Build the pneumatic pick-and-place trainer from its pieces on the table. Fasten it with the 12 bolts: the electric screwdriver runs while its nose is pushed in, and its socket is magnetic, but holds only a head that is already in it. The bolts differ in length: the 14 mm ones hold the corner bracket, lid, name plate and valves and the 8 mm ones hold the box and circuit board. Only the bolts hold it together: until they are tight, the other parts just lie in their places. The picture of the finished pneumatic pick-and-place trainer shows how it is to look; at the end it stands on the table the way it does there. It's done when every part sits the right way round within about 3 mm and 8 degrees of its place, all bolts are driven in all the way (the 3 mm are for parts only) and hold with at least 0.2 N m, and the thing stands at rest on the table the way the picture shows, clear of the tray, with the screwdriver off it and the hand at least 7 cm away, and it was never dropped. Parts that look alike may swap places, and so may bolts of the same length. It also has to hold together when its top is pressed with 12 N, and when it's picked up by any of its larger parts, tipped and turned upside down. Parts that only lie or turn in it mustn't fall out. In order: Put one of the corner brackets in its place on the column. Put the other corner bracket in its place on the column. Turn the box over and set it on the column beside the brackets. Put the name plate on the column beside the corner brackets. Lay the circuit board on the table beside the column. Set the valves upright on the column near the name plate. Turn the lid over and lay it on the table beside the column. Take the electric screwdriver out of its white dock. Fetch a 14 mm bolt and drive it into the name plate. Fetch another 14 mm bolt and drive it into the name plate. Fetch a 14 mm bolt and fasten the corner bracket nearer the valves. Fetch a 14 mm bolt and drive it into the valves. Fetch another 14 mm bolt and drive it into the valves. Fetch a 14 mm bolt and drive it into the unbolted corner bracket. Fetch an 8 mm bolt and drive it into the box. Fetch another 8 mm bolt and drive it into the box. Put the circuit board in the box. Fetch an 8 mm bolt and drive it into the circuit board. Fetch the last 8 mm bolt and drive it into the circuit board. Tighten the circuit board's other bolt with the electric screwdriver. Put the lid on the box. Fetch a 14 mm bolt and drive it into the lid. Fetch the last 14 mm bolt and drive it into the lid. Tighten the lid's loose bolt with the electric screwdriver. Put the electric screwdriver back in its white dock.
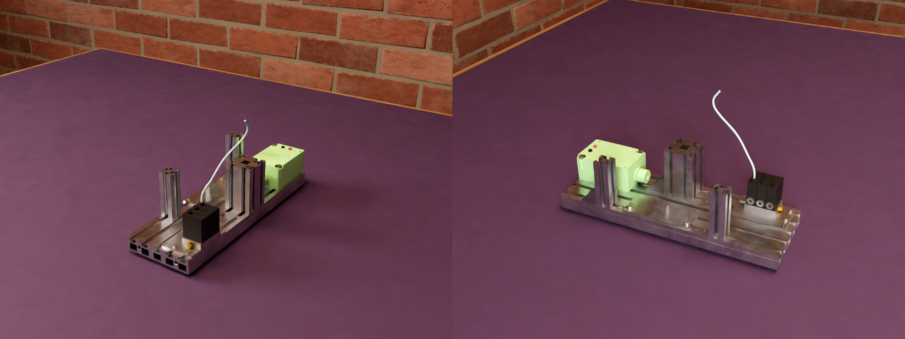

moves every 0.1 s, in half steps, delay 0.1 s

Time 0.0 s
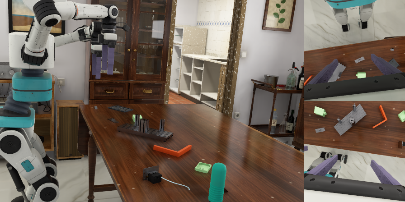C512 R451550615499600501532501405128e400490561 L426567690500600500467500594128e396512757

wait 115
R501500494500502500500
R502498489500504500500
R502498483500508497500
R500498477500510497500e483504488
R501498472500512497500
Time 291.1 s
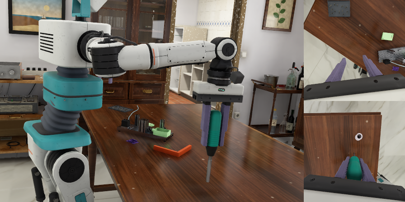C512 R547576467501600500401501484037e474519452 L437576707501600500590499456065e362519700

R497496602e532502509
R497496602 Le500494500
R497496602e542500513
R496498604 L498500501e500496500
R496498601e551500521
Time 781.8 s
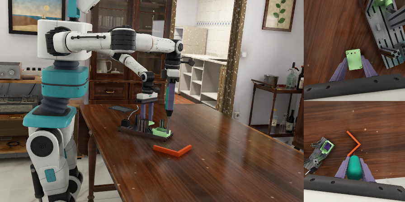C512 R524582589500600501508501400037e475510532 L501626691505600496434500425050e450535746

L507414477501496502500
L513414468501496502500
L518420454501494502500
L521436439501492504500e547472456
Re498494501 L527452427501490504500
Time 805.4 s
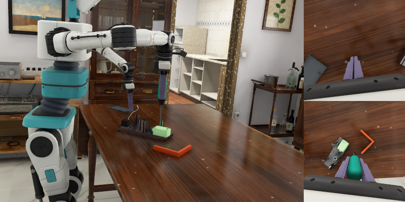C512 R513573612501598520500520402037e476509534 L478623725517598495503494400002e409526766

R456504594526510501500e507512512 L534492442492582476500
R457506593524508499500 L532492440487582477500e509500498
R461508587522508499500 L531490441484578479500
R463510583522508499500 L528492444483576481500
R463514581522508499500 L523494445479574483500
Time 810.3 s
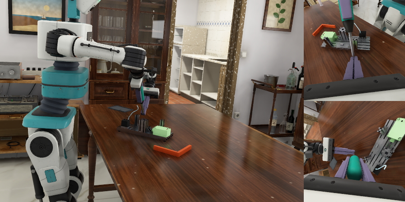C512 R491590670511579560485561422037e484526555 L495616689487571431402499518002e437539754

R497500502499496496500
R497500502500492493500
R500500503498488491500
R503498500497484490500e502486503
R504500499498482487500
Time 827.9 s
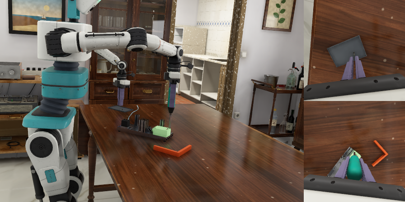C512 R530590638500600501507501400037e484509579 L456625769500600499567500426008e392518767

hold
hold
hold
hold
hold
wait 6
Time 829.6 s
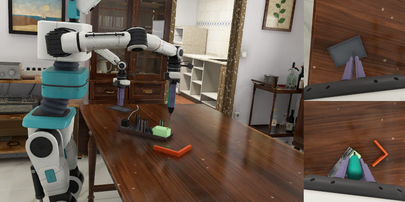C512 R530590638500600501507501400037e484509579 L456624769500600499567500426008e392518767

R501496502
R500482500
R500468500
R500458500
R499460498
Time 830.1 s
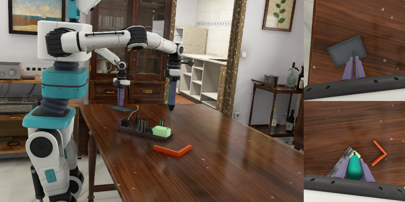C512 R530586638500600501507501400037e484508579 L456624769500600499567500426008e392518767

R500474500
hold
hold
hold
hold
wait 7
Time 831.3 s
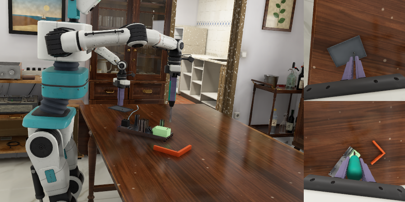C512 R530582638500600501507501400037e484505579 L456625769500600499567500426008e392518767

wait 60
L501506502
L502514503
L504526502500498500500
L504536502500496500500
L501534502
L500524500
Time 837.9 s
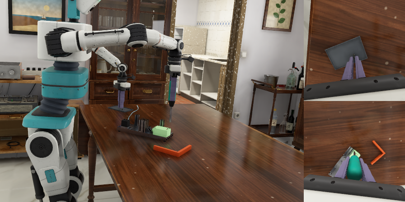C512 R530582638500600501507501400037e484505579 L456631770500600499568500427008e395520767

hold
L500502500
hold
L500502500500500500492
hold
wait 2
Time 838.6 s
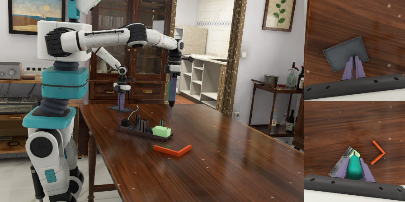C512 R530582638500600501507501400037e484505579 L457633770500600500568500427005e396521767

hold
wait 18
L500496500
L499486498500502500500
L506478488498510497500
R499496498 L516480475494522492500
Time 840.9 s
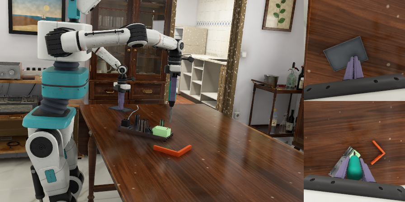C512 R530582638500600501507501400037e484505579 L457631770500600499567499426002e395520767

L526486458492536486500
L534490442491548482500
L542490426487560477500
L549486410482572473500
R497492502 L552484403481578472500
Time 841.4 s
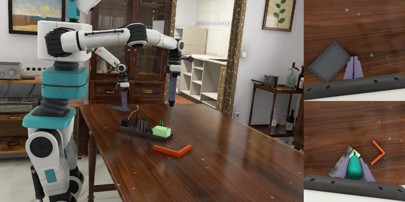C512 R530582638500600501507501400037e484505579 L467627751515598484520481404002e394519767

R494484505503502500500 L551482401481580469500
R478480514510504500500 L551482401481580469500
R458482527520508500500 L546484402481580469500
R435486540530512500500 L544484399481580469500
R418490550536514501500 L542482400483580468500
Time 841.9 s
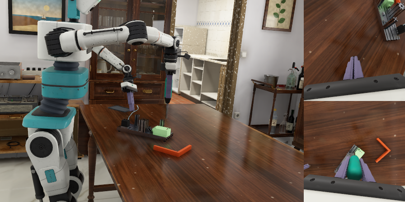C512 R523578642501599512503511401037e484503573 L478623727519588457450471419002e401524767

R410496556540514500500 L541482401484580469500
R408506560543516500500 L541484401484580469500e580542479
R410512561543516500500 L538484408483578471500
R415516557539516498500 L534484416484572472500
R429522552533512497500 L527488429487560477500
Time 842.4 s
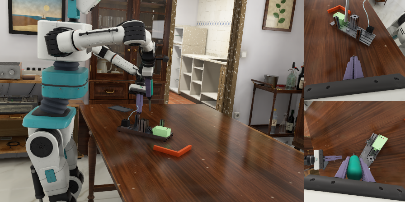C512 R497581659509586550488550415037e483504554 L490618699498574433402487488002e425538760

R448526544524508499500e505518506 L522490446490548480500
R471528535516504501500 L517494462494534485500
R491526524 L512498476496520491500
R501516514 L506500488499510496500
hold
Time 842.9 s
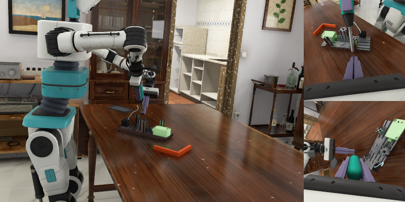C512 R490588668511579560485561422037e484509557 L494616689487571431401499517002e435542754

hold
L499498498500500500500
hold
L500500500
hold
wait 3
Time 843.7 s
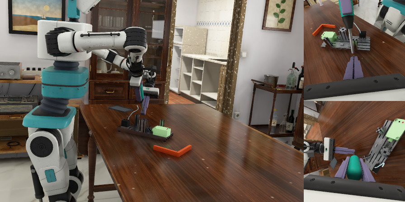C512 R490588668511579560485561422037e484509557 L494616689487572431402499517002e435542754

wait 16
R498502501
R498504504
R499506506 L500498500
R501506504
R502504503
R501502502
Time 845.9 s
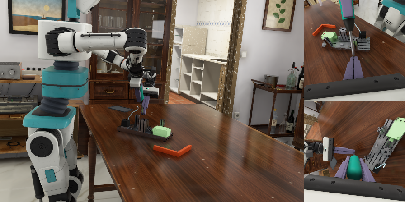C512 R490589669511579560485561422037e484510558 L494616689487572431402499517002e435542754

R500500503
R500500503
R500500503
R498502501
R498502501500498497500
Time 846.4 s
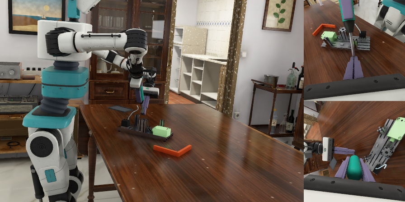C512 R490590670511579560485561422037e485511559 L494616689487572432402499517002e435542754

R498502501499496496500
R500502503498490494500
R502500503497486490500
R504500502498482487500
R504502499498480484500
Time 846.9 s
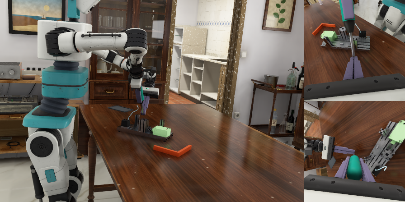C512 R490590670512580559493560421037e485510560 L494616690487572432401499517002e435542754

R500504497497478482500
R499504498496474478500e498484507
R499504498495468476500
R501502502493464475500
R501502502494462472500
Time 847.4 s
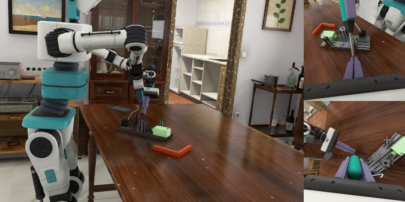C512 R490591669511579560523557421037e484507560 L494617690487572432402498517002e435543754

R500504503494462469500
R500504500494460469500
R500504500494460469500e498476517
R500504500493460470500
R500504500493460470500
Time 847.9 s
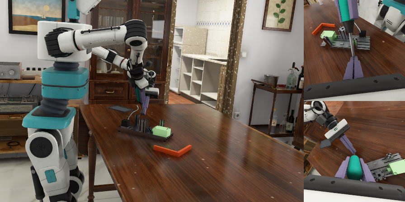C512 R491591670511579561567539437037e483500564 L494616690487572432402498517002e435542754

R500504500494472479500
R500504500497488490500
hold
hold
hold
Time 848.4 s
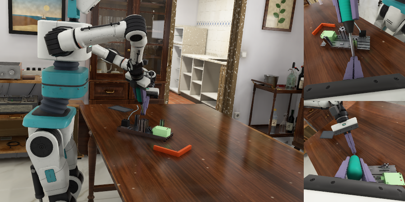C512 R491591669511579561581528448037e483499565 L494617690487572432402498517002e435542754

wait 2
R497502500500502503500
R496500498499506506500
R496502498499512508500
R499504498501514512500
R502502499502518513500
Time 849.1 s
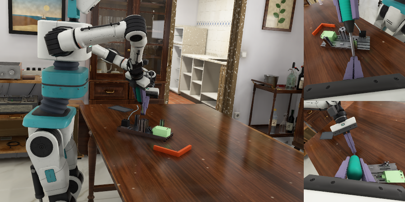C512 R491591669511579560577531445037e483499564 L494616690487572432402498517002e435542754

R503500500502522516500
R501500504502526519500
R499500506504530522500 L500498497
R501500504505534524500
R500502503506536528500
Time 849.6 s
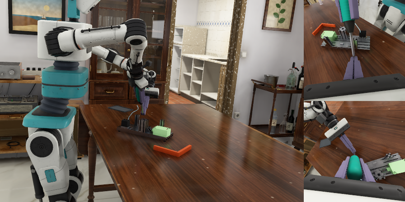C512 R490591669511579560557544431037e484503563 L495616690487572432402499517001e435542754

R500502503507538530500 L498496497
R501502504507540530500e503520498
R501502504506542531500
R501500502504544532500
R501502502506542531500
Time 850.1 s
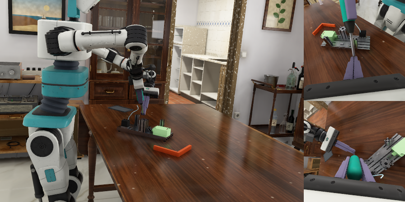C512 R490591670511579560516558420037e484508561 L495616690487572432401499517001e435542754

R501502502506540528500
R501502502503526518500
R501500502500510507500
hold
R501502502
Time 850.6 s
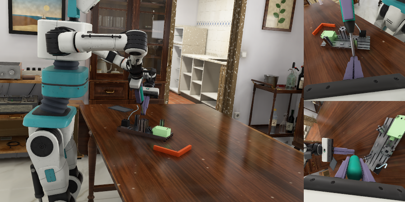C512 R490591670511580559482560422037e485512560 L494617690487572432401499517002e435542754

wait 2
R500500500
R500494497
R504490492502500499500
R510486490500496497500
R513486490499494496500 L500502500
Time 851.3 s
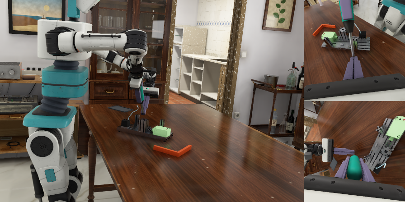C512 R491590669512579560482561423037e485512559 L494616689487572431402499517002e435542754

R509492496
hold
hold
R500496500
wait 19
R494498502
R485500506
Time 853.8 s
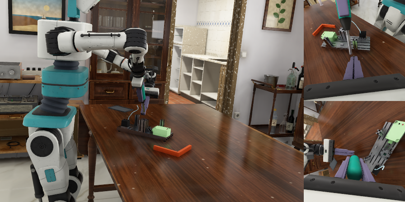C512 R492588668512580559485561422037e484510558 L494616689487572431402499517002e435542754

R486502508
R494502505
R500502503 L500498500
R500502503
R500502503
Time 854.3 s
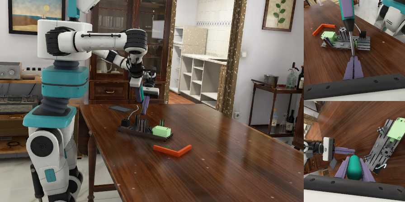C512 R490589670512580560485561422037e485511559 L494616689487572431402499517002e435542754

hold
R501502502
R501502502
R498502501499498498500 L499498498
R498502501499496496500
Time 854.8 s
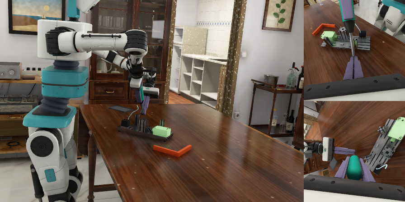C512 R490590670511579560485561422037e485511560 L494616690487572432402499517002e435542754

R498502501500490493500
R501500502497486490500
R504500502498482487500
R504502499498480484500
R503504498497478482500
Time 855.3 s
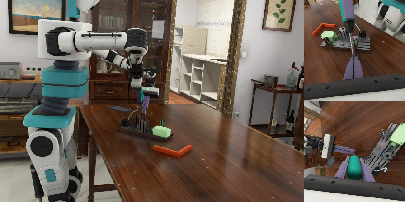C512 R490590670511580560498560420037e485510560 L494616690487572432402499517002e435542754

R500504497497474480500
R500504500495468476500
R500502503494466472500e499478516
R500502503494464472500
R501504502493462470500
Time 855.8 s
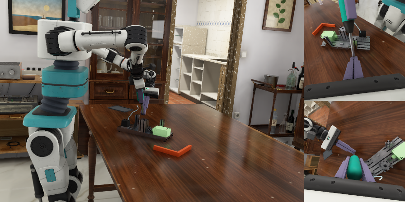C512 R491590670511579560535554423037e484506562 L494616690487572432401499517002e435542754

R501504502494460469500
R501504502494458469500
R501502502494458469500
R501502502493460470500
R503502500496472478500
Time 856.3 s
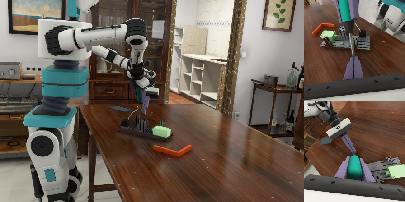C512 R491591670510579560571537440037e484501564 L494617690487572432401499517002e435542754

hold
hold
hold
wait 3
R500500500498504501500
R497498500500506503500
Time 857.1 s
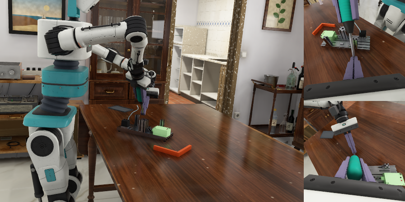C512 R491591670510579560581529448037e483500564 L494617690487572432401499517002e435542754

R499500498500510507500
R502502499501516512500
R503502498502518513500
R503502500504520515500
R502500503502526519500
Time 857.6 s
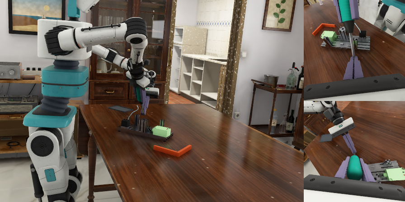C512 R491590670510579560572536441037e484501563 L494616690487572432402499517002e435542754

R501498504501530522500
R498502504504534522500
R498504501507538525500e502520496
R501504502506540528500
R501500502505540529500
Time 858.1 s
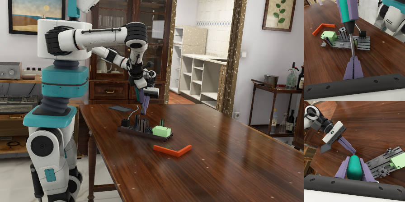C512 R491591670511579560543551425037e484505562 L494616689487572432402499517002e435542754

R501500502506542531500
R501502502506542531500
R501502502506542531500
R502500503505540529500
R501500502502526519500
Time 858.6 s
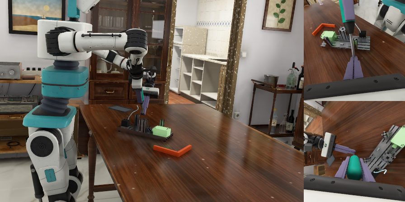C512 R490591670511579560495561421037e485511560 L494616689487572432402499517001e435542754

hold
hold
hold
hold
hold
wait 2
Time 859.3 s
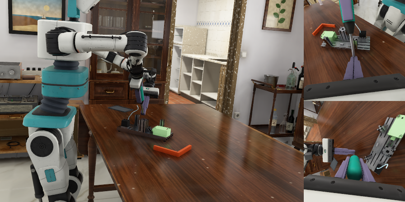C512 R490590671511579560481561423037e485513560 L494616689487572432402499517001e435542754

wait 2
L499498498497500500514
R501502502 L499498498497502500509
hold
L500498497
hold
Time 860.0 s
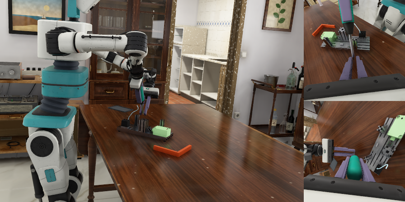C512 R491591671512580559481560423037e485513560 L494616689487571431402499518012e435542754

L500500500500500500497
R499496498 L500498503
R498488491e498486494 L500490510
R501478482498504501500 L500484523503498500503
R509472466491512504500 L495478544512498499500
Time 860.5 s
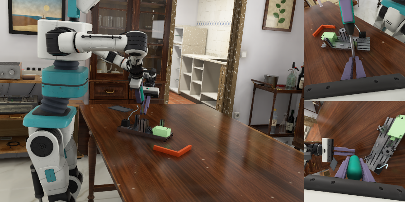C512 R491589670512579560481561423037e485511559 L495615690487571431402499518006e435541754

R519468455483520511500 L488474557522500496517
R533474445475530517500 L477474575535500493500
R543478437469538519500 L470476586544500492515
R546476435467544520500 L467474593548500491500
R545474433467546520500 L467474595550500492510
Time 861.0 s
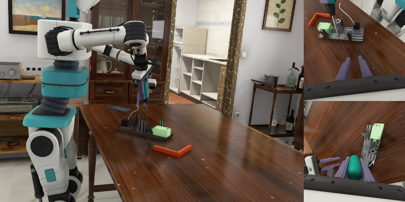C512 R498583655513592537453539421037e483500559 L489608709492589455401500517033e424530762

R545476433466544521500 L467474595548500494500
R540480437467542520500 L471474587544500495506
R535486443472536516500 L476476574536502495500
R527500457478528511500 L481482555528502497500
R518522471485520506500 L487488535519500498500
